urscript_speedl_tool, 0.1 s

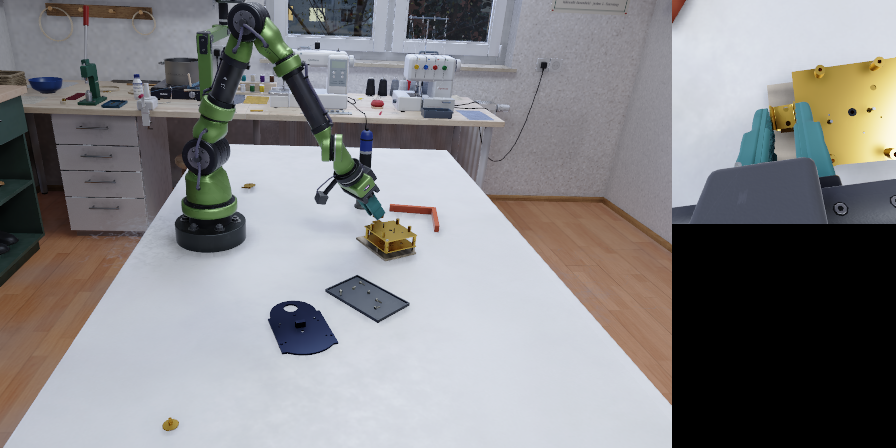R 118 491 1195, 52 80 31, 53 -1 -85, 20. Camera 571, 2 41 91, 100 -4 0

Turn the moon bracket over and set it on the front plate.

speedl(in_tool([-0.011, 0.003, 0.013, 0.00, 0.00, 0.00]), a=5)
rq_move(208)
